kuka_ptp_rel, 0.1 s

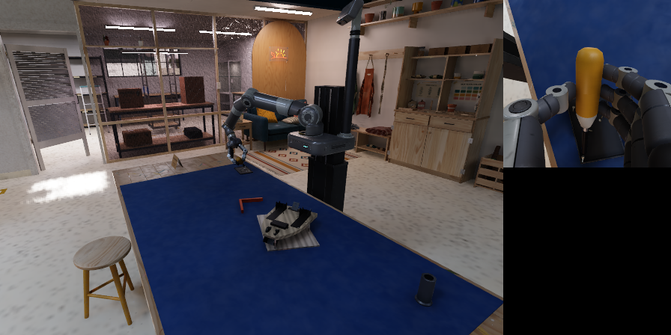R joints 55 72 -30 67 2 113 -93, 281 -461 98, 3 67 -75, 82 -45 -36, 28, tips 0 -26 175, 30 26 178, 0 26 177, -30 26 177. Torso joints 820. Base. Camera 1134 1188 690, -47 -82 -33, -86 50 -2

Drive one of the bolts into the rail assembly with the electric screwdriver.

GRIP(13.6)
